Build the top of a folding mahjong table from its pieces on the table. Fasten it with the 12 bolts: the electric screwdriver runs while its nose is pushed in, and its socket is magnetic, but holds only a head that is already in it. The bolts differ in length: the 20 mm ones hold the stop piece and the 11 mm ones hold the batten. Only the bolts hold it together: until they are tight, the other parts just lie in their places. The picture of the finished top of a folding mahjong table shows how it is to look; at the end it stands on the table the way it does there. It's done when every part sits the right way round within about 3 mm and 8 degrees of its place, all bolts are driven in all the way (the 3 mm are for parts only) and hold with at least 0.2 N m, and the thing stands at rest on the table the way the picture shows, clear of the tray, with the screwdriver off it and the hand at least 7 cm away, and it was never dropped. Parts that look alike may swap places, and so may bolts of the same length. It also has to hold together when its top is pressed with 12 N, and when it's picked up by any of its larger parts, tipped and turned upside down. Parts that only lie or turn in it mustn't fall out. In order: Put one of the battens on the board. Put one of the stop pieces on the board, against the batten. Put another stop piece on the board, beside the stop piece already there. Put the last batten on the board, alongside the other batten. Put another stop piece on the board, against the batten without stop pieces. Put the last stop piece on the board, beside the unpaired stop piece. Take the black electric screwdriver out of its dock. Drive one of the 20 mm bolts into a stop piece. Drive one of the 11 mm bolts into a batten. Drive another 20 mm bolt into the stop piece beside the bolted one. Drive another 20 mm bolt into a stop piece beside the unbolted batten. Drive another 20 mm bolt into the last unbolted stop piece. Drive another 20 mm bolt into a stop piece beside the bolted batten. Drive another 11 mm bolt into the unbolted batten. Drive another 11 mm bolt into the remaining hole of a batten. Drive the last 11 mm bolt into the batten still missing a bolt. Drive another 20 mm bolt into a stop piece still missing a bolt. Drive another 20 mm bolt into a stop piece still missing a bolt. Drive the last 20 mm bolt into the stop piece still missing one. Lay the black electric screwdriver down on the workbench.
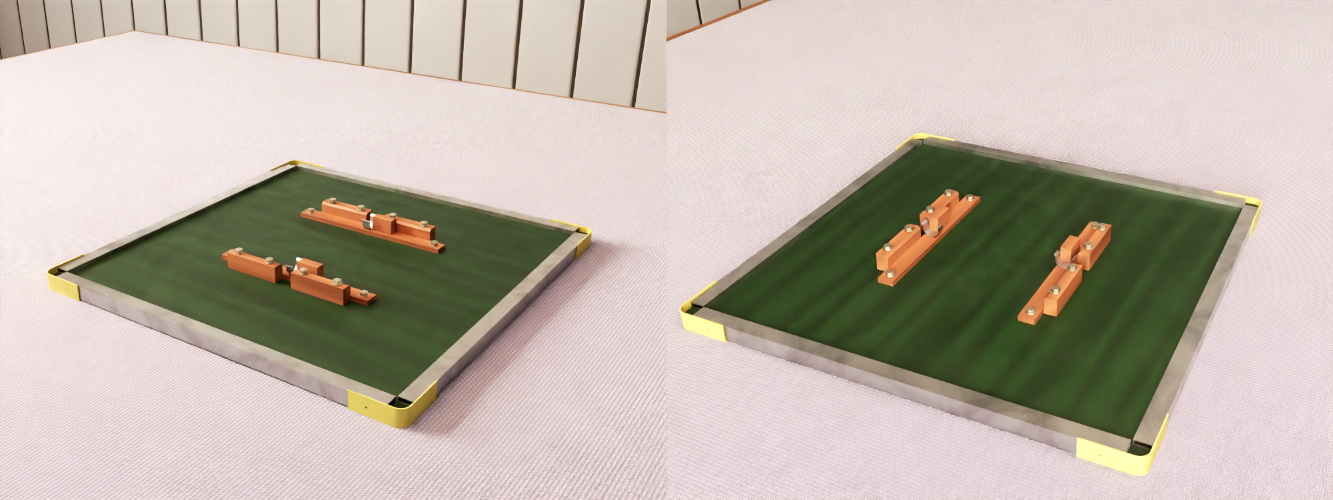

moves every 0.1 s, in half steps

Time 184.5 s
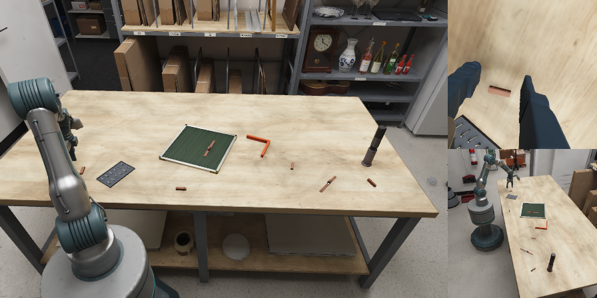C539 R321721494489599509487490599066e366598423

R481506488504508479500
R493510492503506486500
R501514494501504489500
R506516496
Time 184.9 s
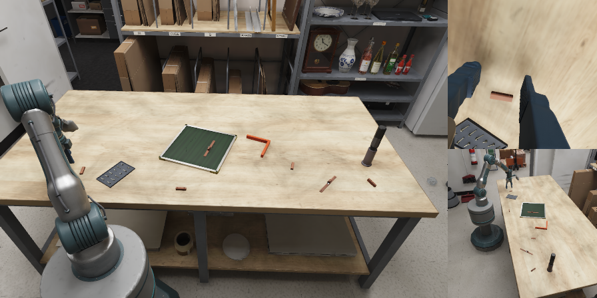C539 R320724493500599511490489599066e361600423

R507512499
R507504499
hold
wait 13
R503498499500500500488
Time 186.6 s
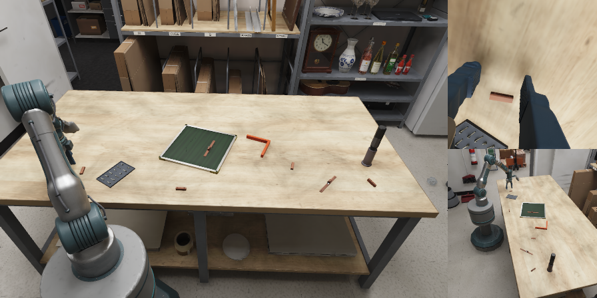C539 R320725493500599511490489599066e360600424

R516498499
R529498501
R540498500
R540500500
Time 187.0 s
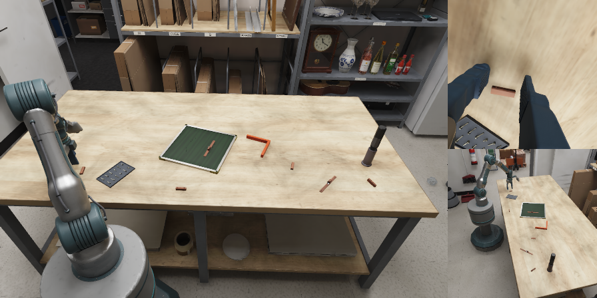C539 R325726493500599510490490599054e363599424

R534506499
R523510498
R512512499
R505510498
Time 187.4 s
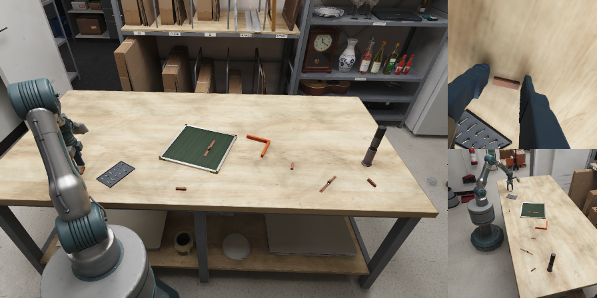C539 R330728493500599511490490599054e364599424

hold
hold
hold
R501498498
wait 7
R502500501
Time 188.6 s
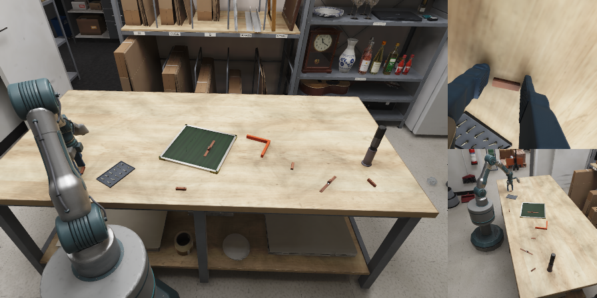C539 R330729493500599511490490599054e364600425

R502502501
R500502500
hold
R501498498
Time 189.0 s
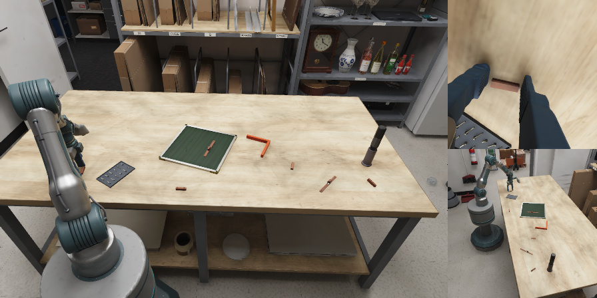C539 R330729494500599510490490599054e364600426

R502498496502500501488
hold
R501498498
hold
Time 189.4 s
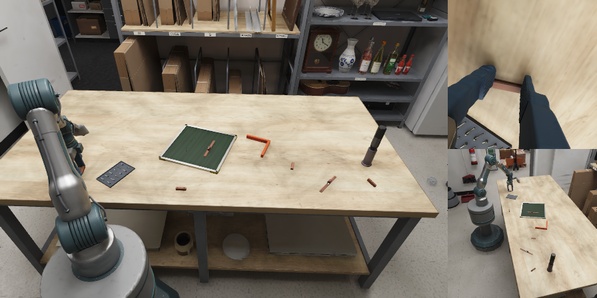C539 R330730493500599511490489599045e364600425

hold
R501488498500500500496
R503478499
R503472499
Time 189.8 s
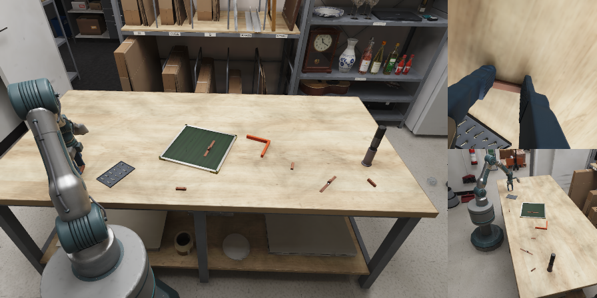C539 R330728494500599511490489599045e364599424

R503476499
R501484498
hold
hold
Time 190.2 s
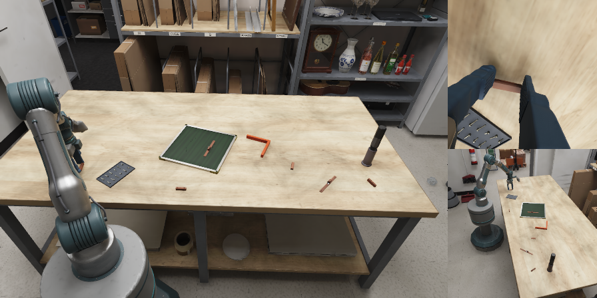C539 R330725494500599511490489599045e365598423

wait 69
R504492500499500502500
R507484504499498506500
R510482507498496513500
R515486510496494521500
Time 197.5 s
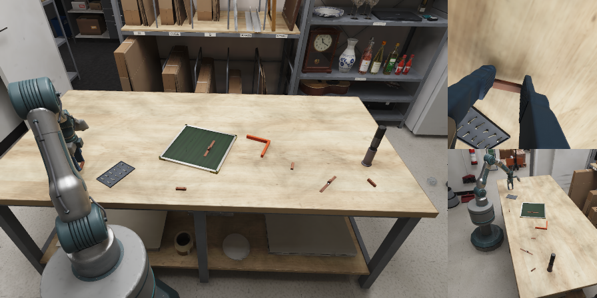C539 R331723495496599510489489599045e367597422

R520490514494494529500
R524492519494492533500
R528492524493492535500
R533494528493492535500
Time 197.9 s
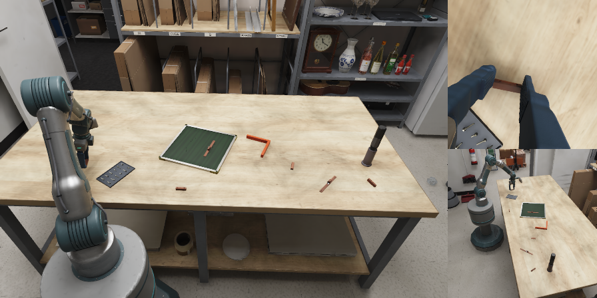C539 R336721499473596504486492599045e375598426

R537494533495492536500
R541492534494492538500
R544492536493490537500
R545492539493490537500
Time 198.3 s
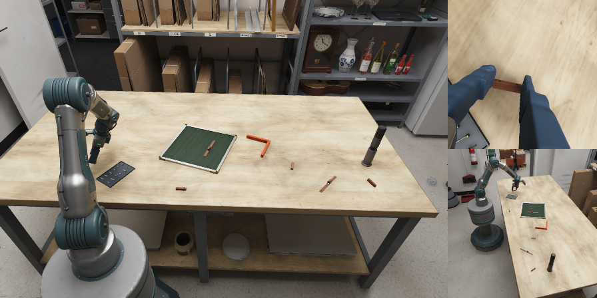C539 R344720506449586497482492598045e384602436

R543494538493492535500
R544494536492492534500
R544496534491492536500
R542498533491492536500
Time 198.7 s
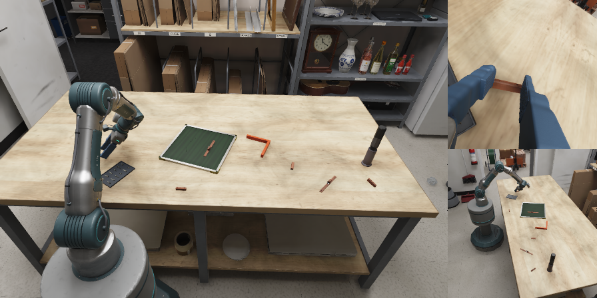C539 R353719514430570488478493597045e395613448

R536498530489494535500
R530498524489494535500
R526500520491494531500
R520504517493494528500
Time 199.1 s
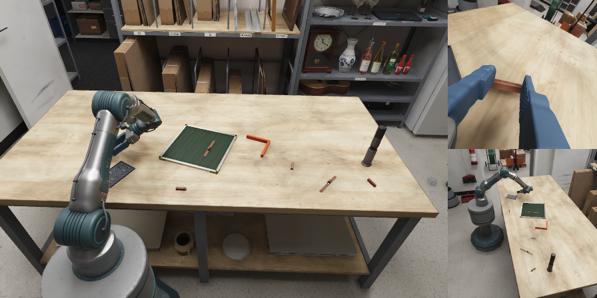C539 R360719520416550480474495597045e403627459

R516512513494496520500
R511520510495498513500
R504522505
R499520502
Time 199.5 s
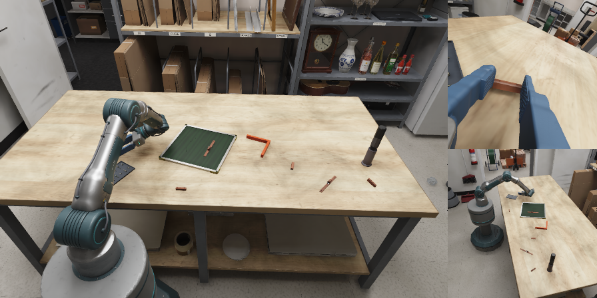C539 R363723523411540477473495596045e407637465

R498514499
R499508497
R499504497
R499502497500500500515
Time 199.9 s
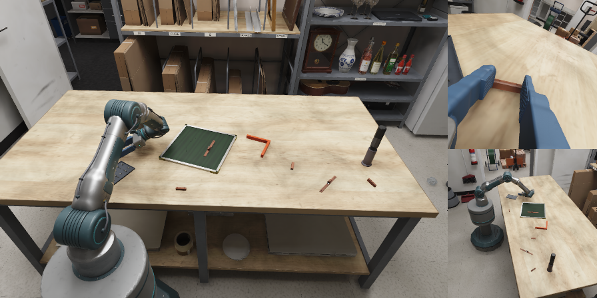C539 R363726523411540477473495596045e407638466

R499500497500500500507
hold
hold
hold
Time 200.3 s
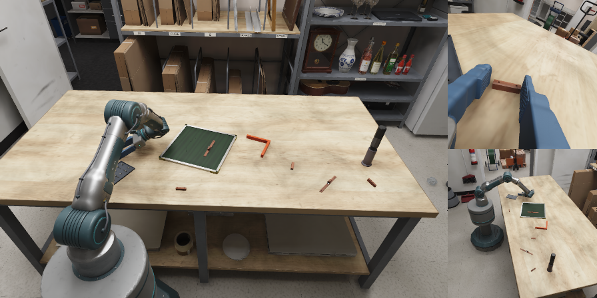C539 R363726523411540477473495596051e407638466

hold
hold
hold
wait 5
R498494499
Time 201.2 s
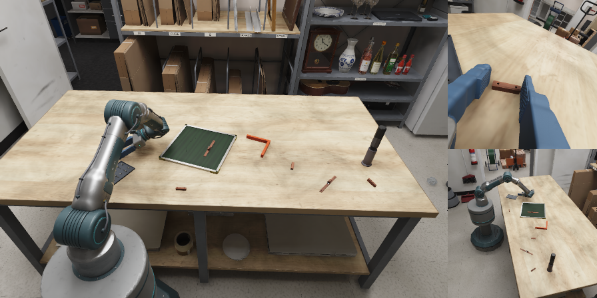C539 R363726523411540477473495596052e407638466

R497490501
R498482499
R498478499500498500514
R500476500502490496500
